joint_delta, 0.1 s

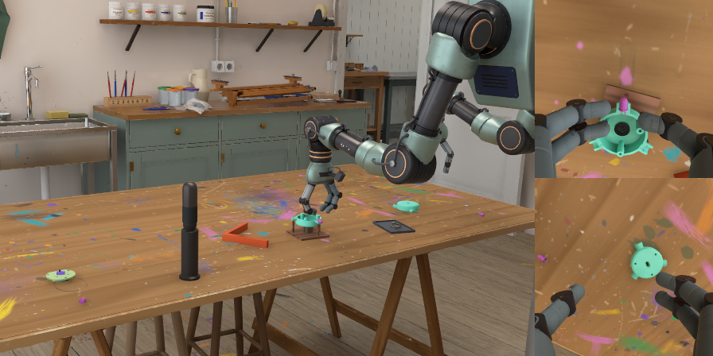R joints 23 -1 90 -1 -110 -43, 540 -234 146, 5 0 -100, 73 68 4, 78, tips 0 -53 146, 12 42 144, -12 42 144. L joints 13 4 90 6 -102 -86, 489 255 70, 0 -4 -100, -7 100 -4, 26, tips 0 22 130, 12 -21 131, -12 -21 130. Torso joints 781. Base. Camera -893 1427 553, 79 -57 -21, -58 -81 3

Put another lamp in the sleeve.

R448532544536522704481t500509497i500488486m500488486 L500500500499500500499t500501501i500500500m500500500 B500500500
